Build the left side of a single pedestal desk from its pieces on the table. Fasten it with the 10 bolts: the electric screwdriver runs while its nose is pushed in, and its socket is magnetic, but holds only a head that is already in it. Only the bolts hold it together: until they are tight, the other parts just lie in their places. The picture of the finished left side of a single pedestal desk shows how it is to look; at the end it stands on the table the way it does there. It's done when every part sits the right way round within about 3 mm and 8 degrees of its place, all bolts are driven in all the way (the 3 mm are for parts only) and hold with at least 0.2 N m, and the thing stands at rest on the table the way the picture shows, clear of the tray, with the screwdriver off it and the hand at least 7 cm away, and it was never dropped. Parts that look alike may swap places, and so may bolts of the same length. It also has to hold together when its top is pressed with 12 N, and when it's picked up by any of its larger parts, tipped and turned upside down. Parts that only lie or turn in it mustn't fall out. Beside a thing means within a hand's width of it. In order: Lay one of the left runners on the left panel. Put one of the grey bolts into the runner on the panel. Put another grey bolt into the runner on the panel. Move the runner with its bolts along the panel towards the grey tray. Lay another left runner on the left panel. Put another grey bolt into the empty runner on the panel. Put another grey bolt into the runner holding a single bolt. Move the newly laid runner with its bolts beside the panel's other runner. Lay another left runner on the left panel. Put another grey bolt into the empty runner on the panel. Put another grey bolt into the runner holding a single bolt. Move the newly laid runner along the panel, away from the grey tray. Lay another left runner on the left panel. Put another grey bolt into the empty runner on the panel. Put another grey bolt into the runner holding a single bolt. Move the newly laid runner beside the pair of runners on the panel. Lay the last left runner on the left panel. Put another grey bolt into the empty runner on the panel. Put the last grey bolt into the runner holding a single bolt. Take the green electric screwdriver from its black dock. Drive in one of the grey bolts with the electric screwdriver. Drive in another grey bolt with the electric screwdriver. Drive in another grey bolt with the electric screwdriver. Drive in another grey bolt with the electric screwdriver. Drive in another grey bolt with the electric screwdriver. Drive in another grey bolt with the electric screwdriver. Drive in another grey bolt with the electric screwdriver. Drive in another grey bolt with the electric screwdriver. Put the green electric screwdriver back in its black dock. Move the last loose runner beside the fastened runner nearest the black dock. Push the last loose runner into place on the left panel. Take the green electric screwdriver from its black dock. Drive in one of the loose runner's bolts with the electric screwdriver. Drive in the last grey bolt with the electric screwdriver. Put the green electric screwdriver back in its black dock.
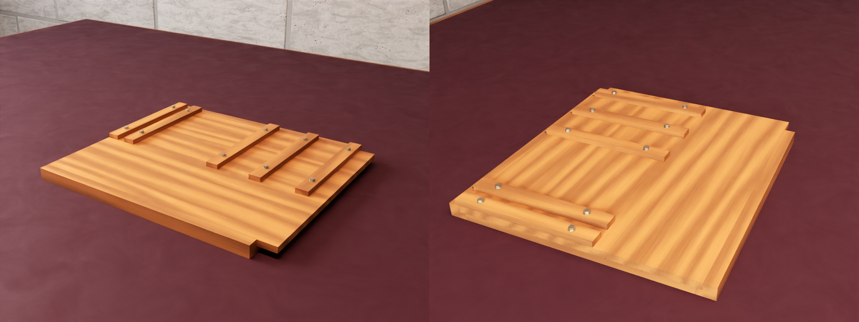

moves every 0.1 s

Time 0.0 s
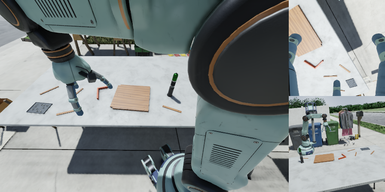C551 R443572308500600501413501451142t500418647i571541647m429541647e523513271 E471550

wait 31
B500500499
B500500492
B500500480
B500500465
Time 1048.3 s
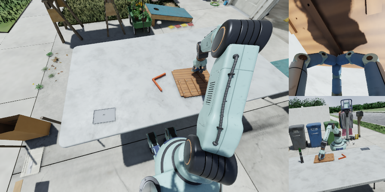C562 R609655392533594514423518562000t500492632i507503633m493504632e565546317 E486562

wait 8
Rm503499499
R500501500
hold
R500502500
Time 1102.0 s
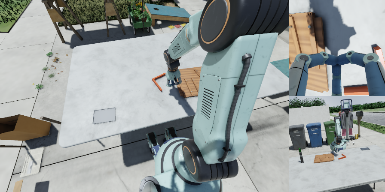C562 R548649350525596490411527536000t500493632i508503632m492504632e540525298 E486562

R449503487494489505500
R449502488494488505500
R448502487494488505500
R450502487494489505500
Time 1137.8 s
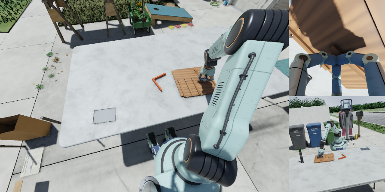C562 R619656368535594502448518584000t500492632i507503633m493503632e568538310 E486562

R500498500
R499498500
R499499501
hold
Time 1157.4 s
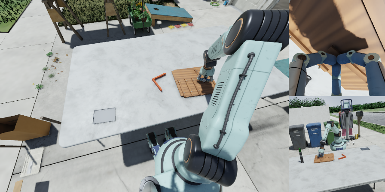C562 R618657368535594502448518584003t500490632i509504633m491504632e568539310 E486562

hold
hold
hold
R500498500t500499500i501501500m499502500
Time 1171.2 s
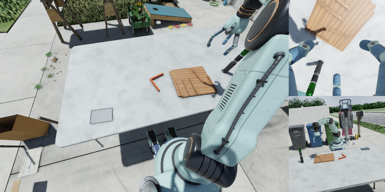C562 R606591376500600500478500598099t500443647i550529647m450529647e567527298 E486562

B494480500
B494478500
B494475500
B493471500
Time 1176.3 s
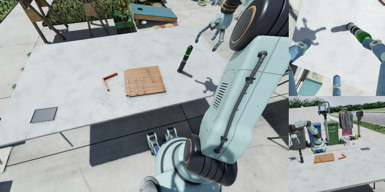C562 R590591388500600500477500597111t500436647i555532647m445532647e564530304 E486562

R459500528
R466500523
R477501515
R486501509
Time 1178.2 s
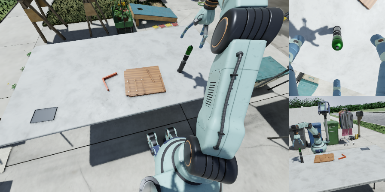C562 R576591397500600500477500597142t500422648i570540647m430541647e559538312 E486562

Rt500495499
hold
hold
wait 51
Rt500502500i498499499m502499499
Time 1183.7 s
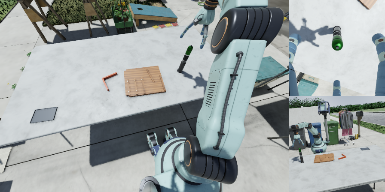C562 R576591397500600500477500597142t500418646i571541647m429541647e559538312 E486562

R500501501t500505502i494497502m506497502
R500504501t500514504i483490505m517490505
R500508500t500523504i471483505m529483505
R499512500t500530503i461477502m539477502
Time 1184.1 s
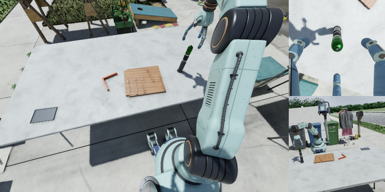C562 R576594397500600500477500597099t500438651i548528652m452528652e559538312 E486562

R499514501500500501500t500521500i473484498m527484498
R499516501t500518497i478487494m522487494
R500520501t500494496i512507495m488507495
R500525500t500495496
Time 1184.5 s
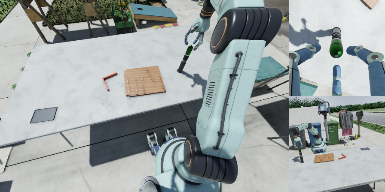C562 R575602397499600500477500597065t500452648i532518648m468518648e559538312 E486562

R499530500
R499533500t500500499
R500532500
R500528500
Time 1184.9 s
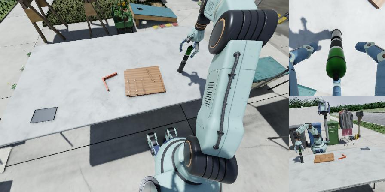C562 R575616397499600500477500597084t500450647i543525646m457525647e558540313 E486562

R500522500
R500517500
R500513500
R500509500
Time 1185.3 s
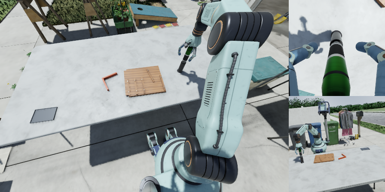C562 R575623397499600500477500597084t500450647i543525646m457525647e558541314 E486562

R500507500
R499505500
R500504500
R500504500
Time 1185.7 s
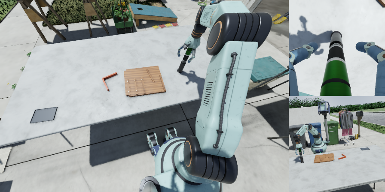C562 R575625397499600500477500597084t500450647i543525646m457525647e558542315 E486562

R500504500
R500504500
R500504500
R500504500
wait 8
Rt500505500i496498500m504498500
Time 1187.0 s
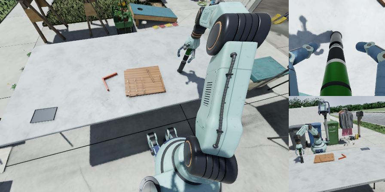C562 R575626398499600500477500597084t500450647i543525646m457525647e558542315 E486562

hold
Rt500505500i496498500m504498500
Rt500505500i496498500m504497500
Rt500505500i496497500m504497500
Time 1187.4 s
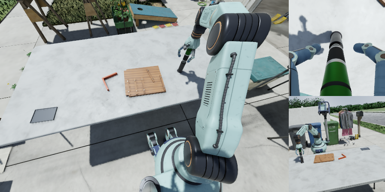C562 R575626398499600500477500597072t500457647i538522646m462522647e558542315 E486562

Rt500505500i496497500m504497500
Rt500505500i496498500m505498500
Rt500505500i496498500m505498500
Rt500505500i496498500m505498500
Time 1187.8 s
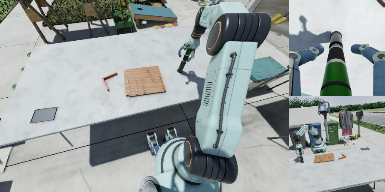C562 R575626398499600500477500597060t500463647i534520647m467519647e558542315 E486562

Rt500505500i496498500m504497500
Rt500505500i496498500m504497500
Rt500505500i496498500m504497500
Rt500505500i496498500m505498500
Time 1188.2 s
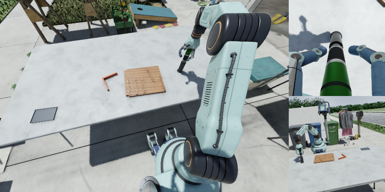C562 R575626398499600500477500597048t500470647i529517647m472516647e558542315 E486562

Rt500505500i496497500m505498500
Rt500505500i496497500m505497500
Rt500505500i496498500m504497500
Rt500505500i496498500m504497500
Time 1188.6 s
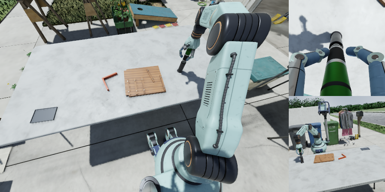C562 R575626397499600500477500597037t500475647i525514647m477513647e558542315 E486562

Rt500500499i496498500m505497500
Rt500499499i496498500m505497500
Ri496498500m500500499
Ri496498500m500500499
Ri496497500
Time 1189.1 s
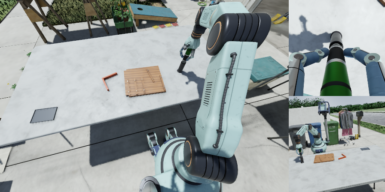C562 R575626398499600500477500597033t500474646i520512647m478512647e558542315 E486562

Rt500503499i496497498m506497498
Rt500515494i482489490m520489490
Rt500525488i471483479m532482479
Rt500528485i466481474m535480474
hold
hold
Ri468480475
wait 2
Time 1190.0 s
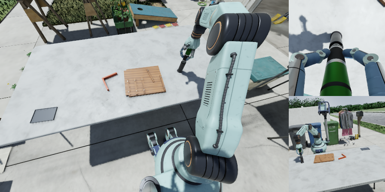C562 R575626398500600500477500597028t500477646i518511646m481511646e558542315 E486562

hold
hold
hold
hold
hold
hold
hold
hold
hold
hold
hold
Rm534481474
hold
hold
hold
hold
hold
hold
hold
Rm535481474
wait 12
Ri468480476
hold
hold
R500502500
R500496500
R499488500
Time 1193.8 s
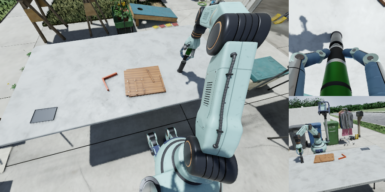C562 R575625397499600500477500597028t500477646i519510646m482511646e558542314 E486562

R499474500m534481474
R500462500i467481475
R501458499
R500458498
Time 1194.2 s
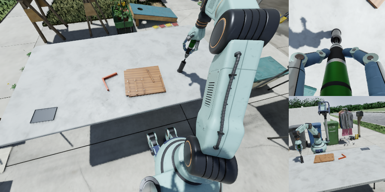C562 R575609397499600500477500597028t500477646i519510646m482512646e558539312 E486562

R495462494
R490470487
R481480477i466482475
R474492468t501527485m533480475
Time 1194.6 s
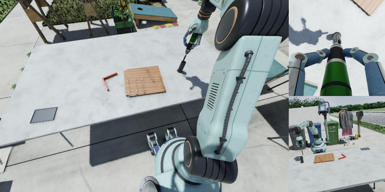C562 R569599390499600500477500597028t500477646i519510646m482512646e555531306 E486562

R471502463t501527485
R470509461t501527485
R470514462t501527485
R470516463t501527485
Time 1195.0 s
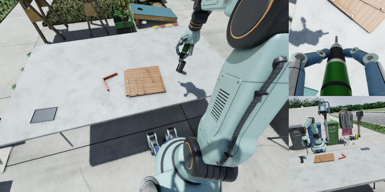C562 R556604373500600501477499597028t500477646i519510646m482511646e548519291 E486562

R471518463t501527485
R471519464t501527485
R472518465t501527485m533480474
R475515469t501527485
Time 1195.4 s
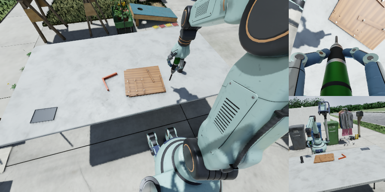C562 R543612358500600501477499597028t500477646i519510646m482511646e544513280 E486562

R482511476499501500500t501527485
R489506485t501527485
R495502493t501527485
Rt501527485
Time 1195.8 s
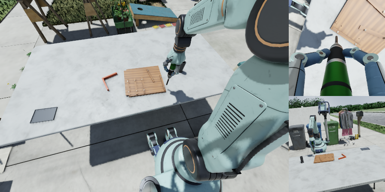C562 R539615352500600500478500597028t500477646i518510646m482511646e543511275 E486562

R500499500t501527485
Rt501527485
Rt501527485
Rt501527485m533479474
Rt501527485
Rt501527485
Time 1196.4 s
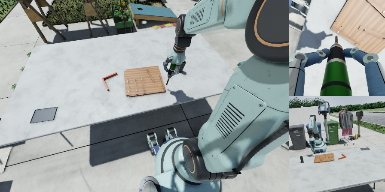C562 R539615352500600500478500597028t500477646i518510646m482511646e543511276 E486562

Rt501527485
Rt501527485
Rt501527485
Rt501527485
Rt501527485i467482475
Rt501527485
Rt501527485
Rt501527485
Rt501527485
Rt501527485
Rt501527485m533480475
Rt501527485i466482475
Rt501527485
Rt501527485
Rt501527485
Rt501527485
Rt501527485
Rt501527485
Rt501527485
Rt501527485m532480475
Rt501527485
Rt501527485
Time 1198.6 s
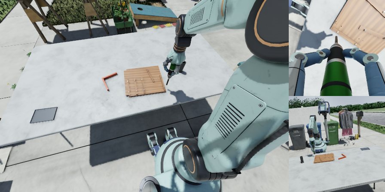C562 R539615352500600500478500597028t500477646i518511646m481511646e543511276 E486562

Rt501527485
Rt501527485
Rt501527485
Rt501527485
Rt501527485
Rt501527485
Rt501527485
Rt501527485
Rt501527485
Rt501527485
Rt501527485
Rt501527485
Rt501527485
Rt501527485
Rt501527485
Rt501527485
Rt501527485
Rt501527485m532481476
Rt502527485i466481474
Rt502527485
Rt502527485
Rt502527485
Rt502527485
Rt502527485
Rt502527485
Rt502527485
Rt502527485
Rt502527485
Rt502527485
Rt502527485
Rt502527485
Rt502527485
Rt502527485
Rt502527485
Rt502527485
Rt502527485
Rt502527485i465481474
Rt502527485
Rt502527485
R498502499t502527485
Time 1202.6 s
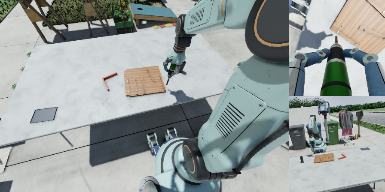C562 R539615352500600500478500597028t500477646i518511646m481511646e543511276 E486562

R495505498t502527485
R493507497t502527485
R492507497t502527485
R494506498t502527485
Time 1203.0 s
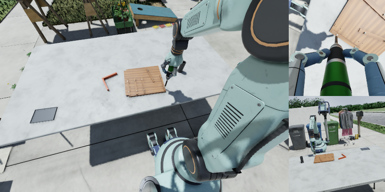C562 R536618351500600500478500597028t500477646i518511646m481511646e543511276 E486562

R496504499t502527485
R498503499t502527485
R500503500t502527485
R500503500t502527485
